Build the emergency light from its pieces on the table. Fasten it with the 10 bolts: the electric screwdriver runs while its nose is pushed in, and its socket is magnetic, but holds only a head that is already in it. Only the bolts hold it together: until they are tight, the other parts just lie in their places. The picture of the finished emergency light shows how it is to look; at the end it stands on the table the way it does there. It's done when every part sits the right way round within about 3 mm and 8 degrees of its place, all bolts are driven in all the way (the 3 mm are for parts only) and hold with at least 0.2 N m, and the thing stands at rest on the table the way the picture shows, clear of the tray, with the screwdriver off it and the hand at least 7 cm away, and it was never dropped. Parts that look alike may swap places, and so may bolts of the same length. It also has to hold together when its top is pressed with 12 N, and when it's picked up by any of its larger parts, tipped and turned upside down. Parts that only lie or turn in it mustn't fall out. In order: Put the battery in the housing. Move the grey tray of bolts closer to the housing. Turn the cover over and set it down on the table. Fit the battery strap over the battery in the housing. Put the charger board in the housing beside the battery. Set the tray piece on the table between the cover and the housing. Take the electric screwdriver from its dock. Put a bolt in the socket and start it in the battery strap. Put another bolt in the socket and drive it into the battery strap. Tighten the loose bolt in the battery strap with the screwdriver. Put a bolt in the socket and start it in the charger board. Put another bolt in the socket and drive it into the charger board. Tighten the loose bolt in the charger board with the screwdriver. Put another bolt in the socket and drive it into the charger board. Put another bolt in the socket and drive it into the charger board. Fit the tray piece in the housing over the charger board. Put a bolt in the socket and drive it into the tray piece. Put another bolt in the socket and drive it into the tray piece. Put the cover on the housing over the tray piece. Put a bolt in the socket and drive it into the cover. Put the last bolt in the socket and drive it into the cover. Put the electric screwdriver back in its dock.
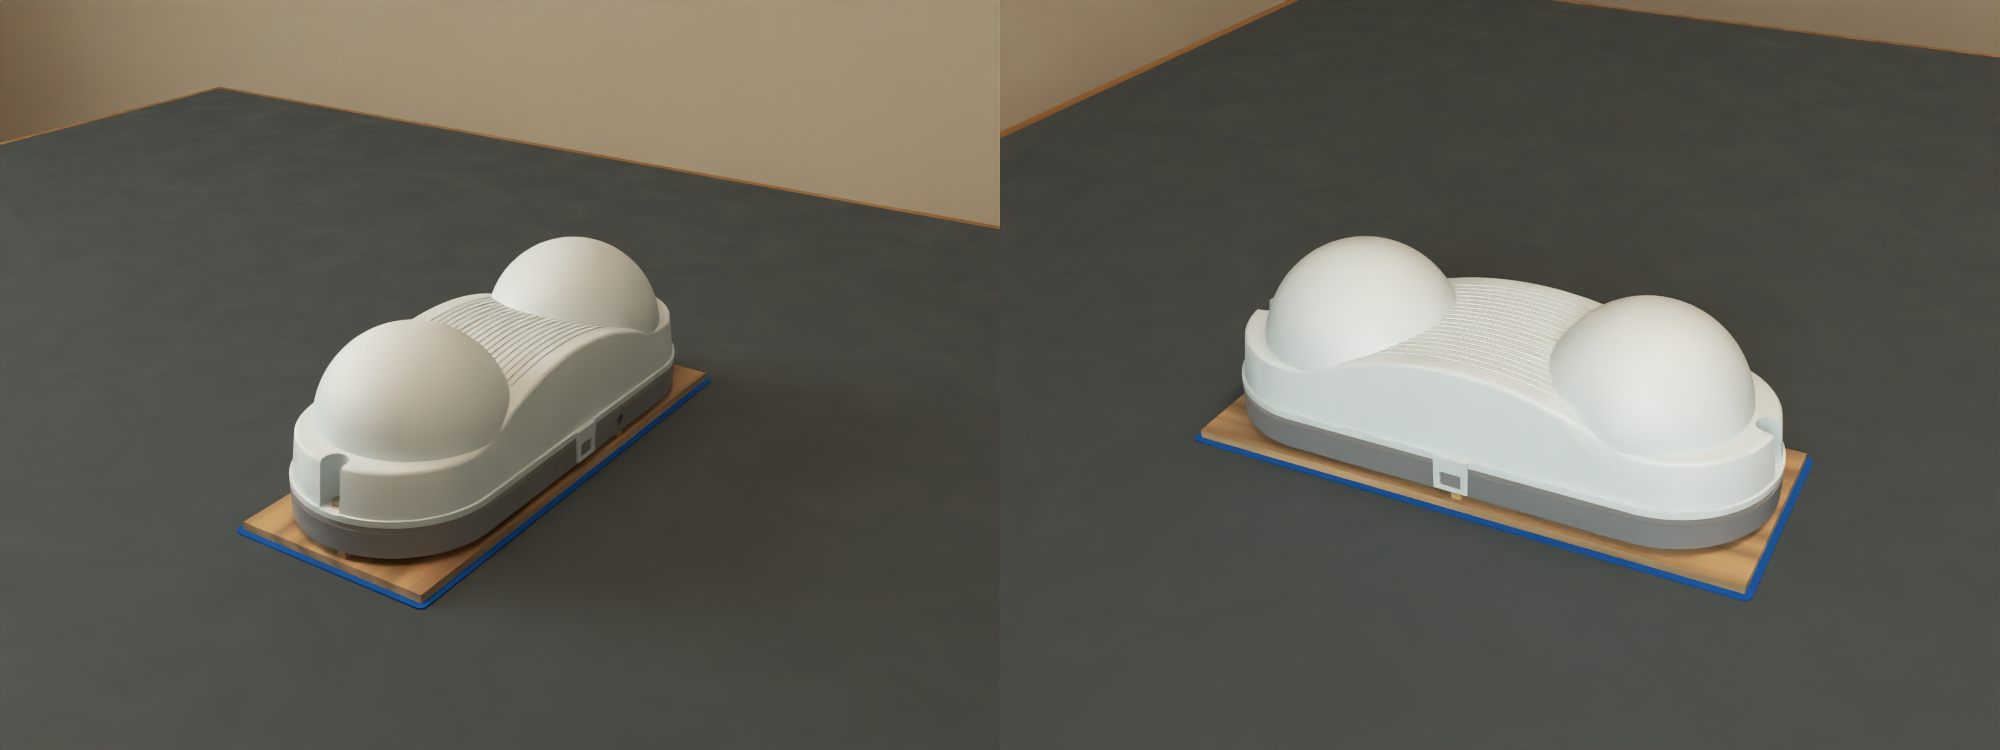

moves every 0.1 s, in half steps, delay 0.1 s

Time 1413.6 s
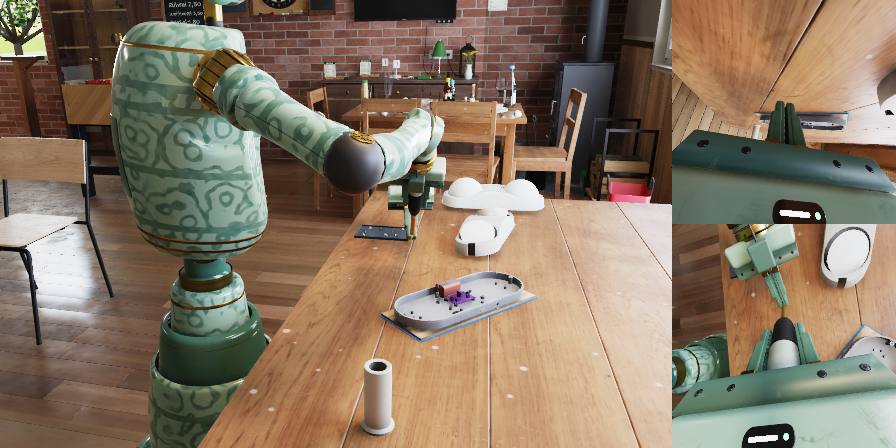C518 R543589561505581559598505484030e507544465 L543617581498573431600500497002e481560647

R499500498
R501502498
R500500500500498500500
R499500502
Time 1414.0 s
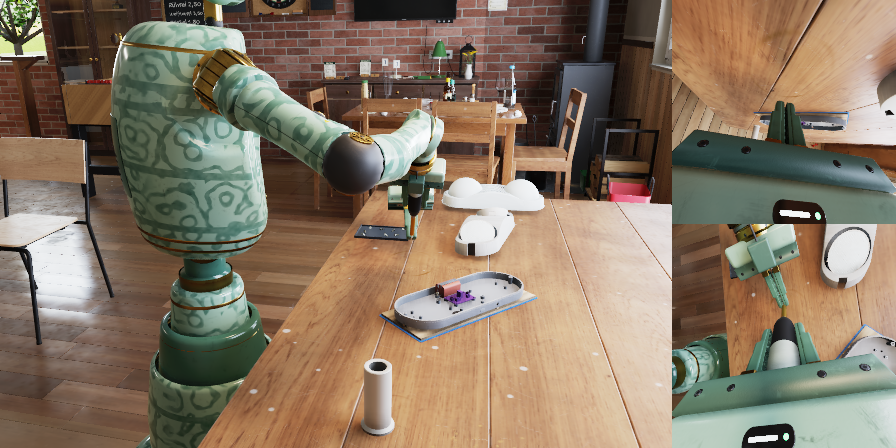C518 R543589561505580559599505484030e507544465 L543617580498573432600500497002e481560647

hold
hold
R496500501 L499496498
hold
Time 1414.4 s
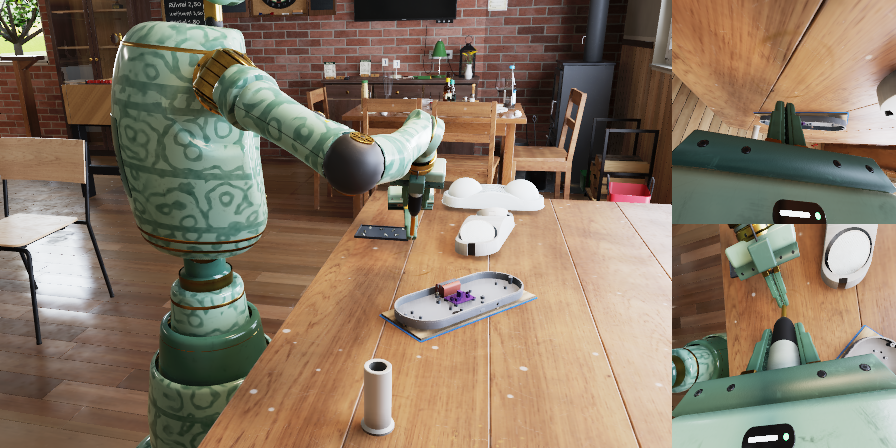C518 R543589561505581559599505484030e507544465 L543617581498573432600500497002e481560647

hold
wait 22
R498500501499502502500
R500500500502510509500
R500502500502518515500
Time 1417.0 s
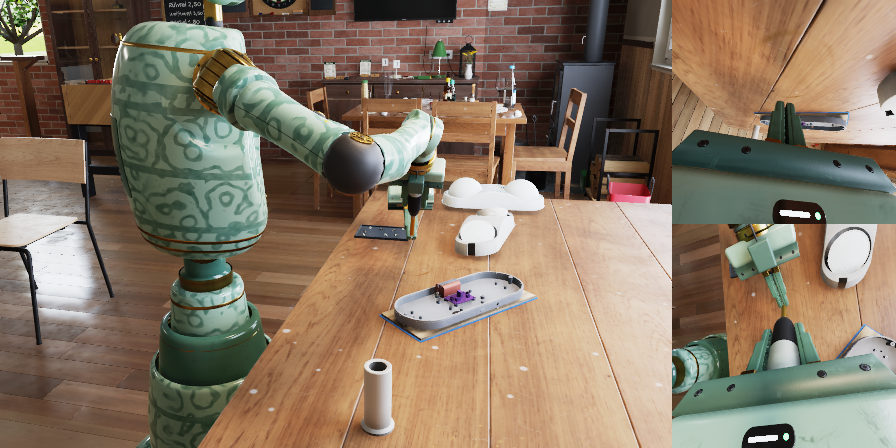C518 R543589561506581559598505483030e507544465 L543617580498573432600501497002e481559647

R500502500501526519500
R498500501500530521500
R498500501500532523500
R498500501500532523500
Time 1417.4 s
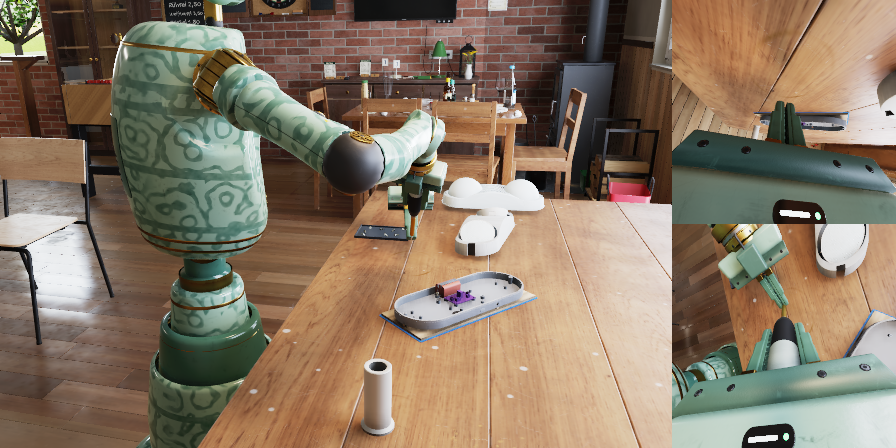C518 R543589560506581559593518467030e507543465 L543617580498573432600500497002e482559647

R499500502502532523500
R499500502502532523500
R499500502502532523500
R498500501500532523500
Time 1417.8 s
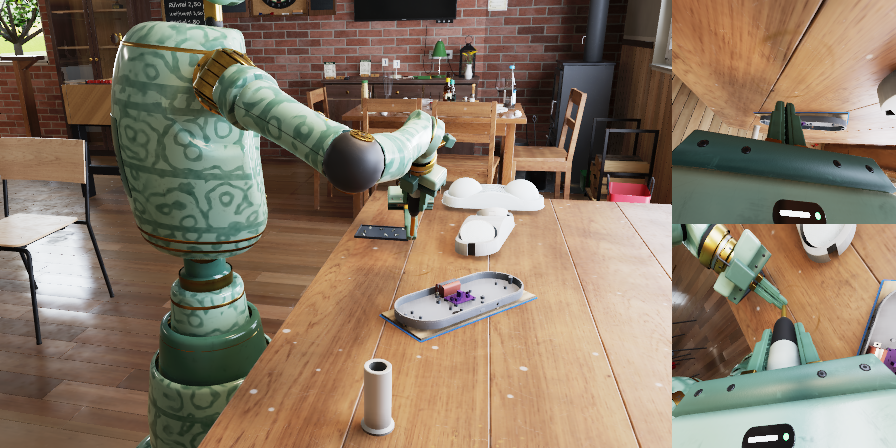C518 R543589560506581558575535444030e507543465 L543617580498573432600500497002e482559647

R498500501500532523500
R498500499502532523500
R498498499502532523500
R498498499500532523500
